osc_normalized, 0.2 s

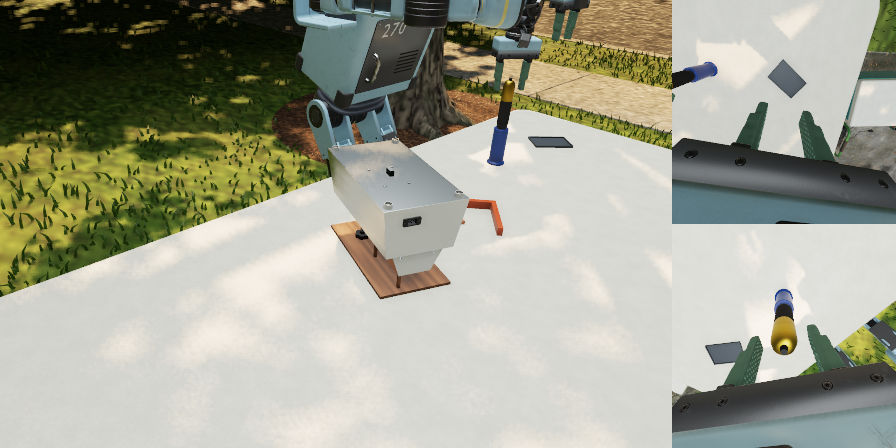R 440 43 221, -1 0 -100, -59 -81 0, 56. L 437 288 318, -2 0 -100, 19 98 -1, 40. Base. Camera 1176 -1256 620, -63 59 -51, 67 74 1

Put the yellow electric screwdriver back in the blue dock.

[0.006, -0.004, 0.205, 0.000, 0.000, 0.000, -0.02, 0.000, 0.000, 0.000, 0.000, 0.000, 0.000, 0.27, 0.000, 0.000, 0.000]
